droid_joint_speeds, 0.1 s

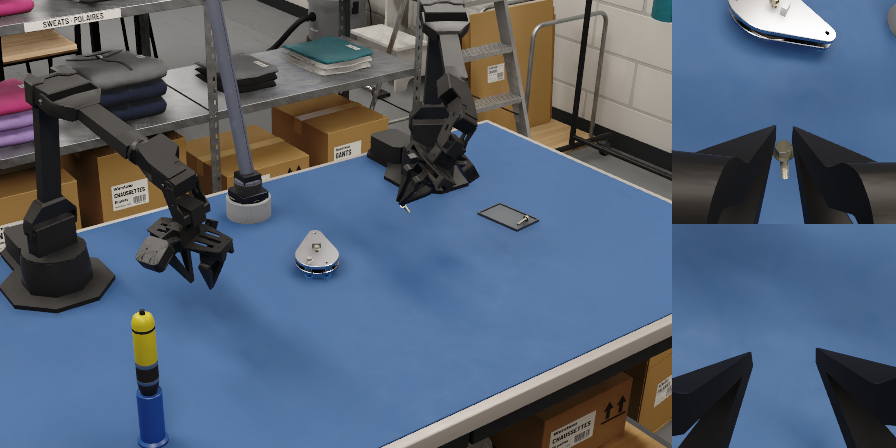R joints 14 7 98 10 77 -103, 418 -342 138, -8 16 -98, 91 41 -1, 40. L joints 30 7 111 38 67 -87, 315 187 112, -27 -50 -82, -96 23 18, 10. Camera 1790 -1032 1016, -73 52 -45, 58 82 1

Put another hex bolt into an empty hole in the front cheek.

[0.00, 0.00, 0.00, 0.00, 0.00, 0.00, 0.39, 0.13, 0.27, -0.16, 0.68, -0.14, -0.59, 0.91]
